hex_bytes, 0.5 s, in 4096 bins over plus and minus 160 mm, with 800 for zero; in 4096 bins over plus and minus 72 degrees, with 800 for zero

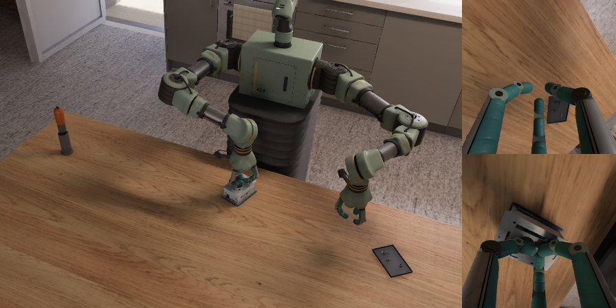R 88 1109 1264, 4 100 5, 66 -7 75, 2, tips 0 -14 132, 5 3 132, -6 3 132. L 437 1054 1055, 14 98 15, 64 -20 74, 24, tips 0 20 147, 17 -10 146, -18 -10 146. Base. Camera 1158, 3 61 79, 100 -4 0

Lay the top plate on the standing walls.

81080B8138118047D5FFF800800800800800800800800800800800800800800800D3D800800800800800800800800800800800800
